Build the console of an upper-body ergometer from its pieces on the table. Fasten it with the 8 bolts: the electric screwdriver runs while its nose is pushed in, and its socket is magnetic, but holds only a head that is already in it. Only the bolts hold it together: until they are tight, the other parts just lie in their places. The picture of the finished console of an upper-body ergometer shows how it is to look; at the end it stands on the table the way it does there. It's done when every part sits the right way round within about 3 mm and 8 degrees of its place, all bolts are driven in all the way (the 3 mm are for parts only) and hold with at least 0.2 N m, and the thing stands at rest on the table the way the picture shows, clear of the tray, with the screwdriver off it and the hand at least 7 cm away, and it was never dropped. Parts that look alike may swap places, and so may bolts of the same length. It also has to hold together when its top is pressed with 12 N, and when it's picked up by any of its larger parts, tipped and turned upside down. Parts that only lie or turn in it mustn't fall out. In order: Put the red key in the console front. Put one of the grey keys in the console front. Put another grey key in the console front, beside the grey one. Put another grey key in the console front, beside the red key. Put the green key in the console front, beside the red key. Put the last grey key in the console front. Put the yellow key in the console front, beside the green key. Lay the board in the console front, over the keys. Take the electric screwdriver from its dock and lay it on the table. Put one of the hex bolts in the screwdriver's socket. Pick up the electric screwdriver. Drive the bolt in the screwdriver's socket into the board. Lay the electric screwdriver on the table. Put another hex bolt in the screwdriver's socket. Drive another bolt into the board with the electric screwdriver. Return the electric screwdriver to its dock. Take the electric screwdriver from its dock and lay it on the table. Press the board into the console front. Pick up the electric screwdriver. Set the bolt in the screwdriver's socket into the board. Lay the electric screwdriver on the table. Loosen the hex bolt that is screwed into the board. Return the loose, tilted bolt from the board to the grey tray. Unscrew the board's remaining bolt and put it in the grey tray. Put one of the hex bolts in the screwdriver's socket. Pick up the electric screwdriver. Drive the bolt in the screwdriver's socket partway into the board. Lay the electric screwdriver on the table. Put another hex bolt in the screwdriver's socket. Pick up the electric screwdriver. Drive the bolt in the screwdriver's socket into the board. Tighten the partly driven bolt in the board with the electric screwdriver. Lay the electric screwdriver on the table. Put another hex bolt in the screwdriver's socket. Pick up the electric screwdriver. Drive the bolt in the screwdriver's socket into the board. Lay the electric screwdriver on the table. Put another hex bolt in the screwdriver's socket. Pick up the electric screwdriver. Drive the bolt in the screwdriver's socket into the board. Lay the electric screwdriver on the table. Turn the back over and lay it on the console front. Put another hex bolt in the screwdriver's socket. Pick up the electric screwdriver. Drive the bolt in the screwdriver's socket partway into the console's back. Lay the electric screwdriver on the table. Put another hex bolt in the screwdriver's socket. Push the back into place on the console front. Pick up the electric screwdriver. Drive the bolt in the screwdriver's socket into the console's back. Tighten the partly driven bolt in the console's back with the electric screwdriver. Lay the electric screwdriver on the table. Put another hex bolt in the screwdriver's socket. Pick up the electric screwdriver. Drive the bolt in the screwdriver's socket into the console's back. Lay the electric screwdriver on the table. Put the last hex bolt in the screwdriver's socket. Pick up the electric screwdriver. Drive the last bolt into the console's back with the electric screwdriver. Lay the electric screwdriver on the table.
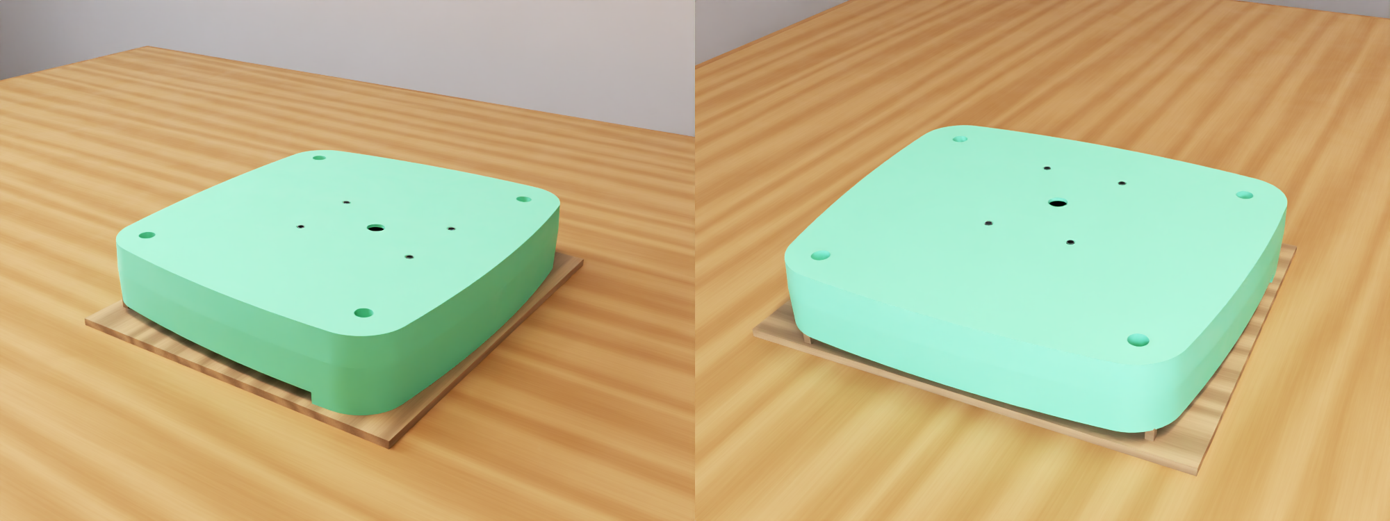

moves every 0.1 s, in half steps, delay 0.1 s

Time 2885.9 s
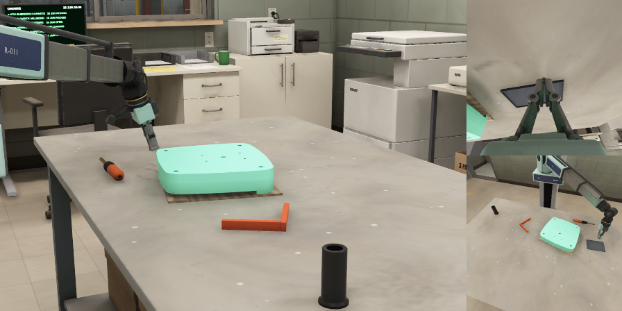C513 R437611740524595522453492588002e415551707

R441498480497436471500
R439496481497436469500
R439494481497436469500
R436494480494436468500
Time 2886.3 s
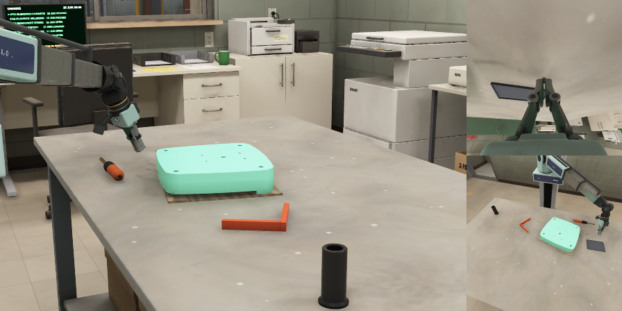C513 R427611737531590531423504563002e402553698

R438494479494438468500
R436494480493438466500
R436494480493438466500
R436494478493438466500
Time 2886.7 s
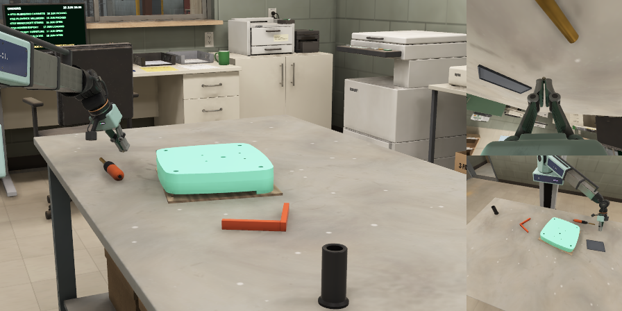C513 R417610734534585541407523530002e391554688

R437494475494438464500
R436494473494440464500
R443498475496446467500
R455506479496458474500
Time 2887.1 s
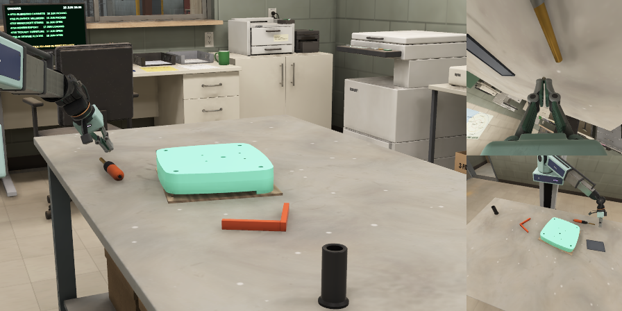C513 R406608731535579551410543494002e381556678

R471518481496472484500
R487528484
R497528486499494496500
hold
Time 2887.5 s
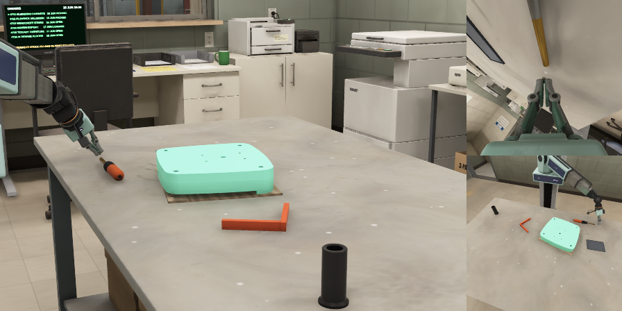C513 R400610727533576556419553476002e377559671

hold
hold
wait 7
R500500496
R504500488
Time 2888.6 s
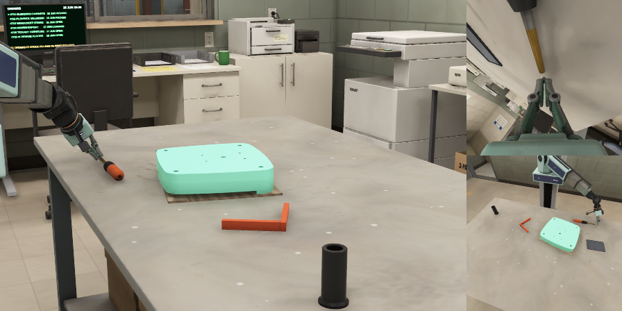C513 R400612726533575557420554475002e377561670

R505500481
R506500476
R505500479
R505500485
